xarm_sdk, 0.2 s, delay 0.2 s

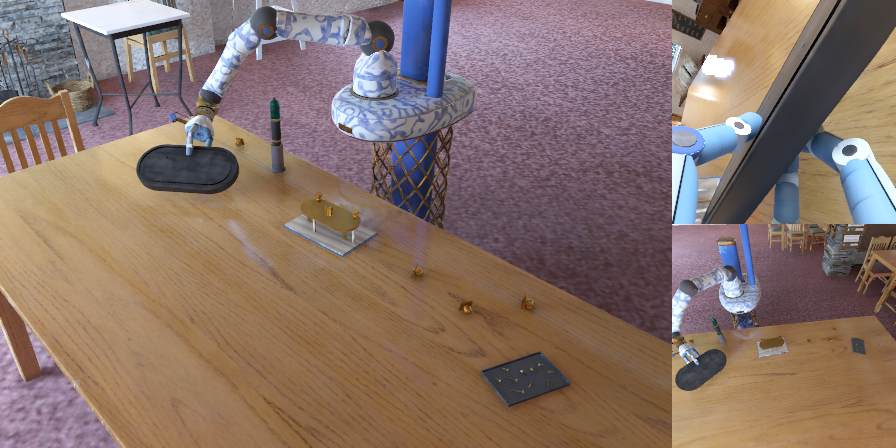R 618 -232 89, 70 57 -43, -33 -27 -90, 12, tips 0 -27 147, 5 6 146, -5 6 146. Base. Camera 1458 1300 933, -58 -61 -54, -73 69 0
arm.set_servo_cartesian([617.7, -231.8, 89.2, -115.3, 0.3, -51.0])
arm.set_gripper_position(70)
arm.move_thumb(0.0, -26.5, 147.1)
arm.move_index(4.7, 5.8, 145.7)
arm.move_middle(-4.7, 5.8, 145.6)
base.move(0.0, 0.0, 0.0)

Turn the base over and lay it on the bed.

arm.set_servo_cartesian([633.4, -182.2, 103.6, -123.7, -0.3, -50.6])
arm.set_gripper_position(200)
arm.move_thumb(0.0, 7.4, 127.3)
arm.move_index(-28.4, -16.5, 109.8)
arm.move_middle(28.5, -16.5, 109.7)
base.move(-0.1, -0.2, 0.0)
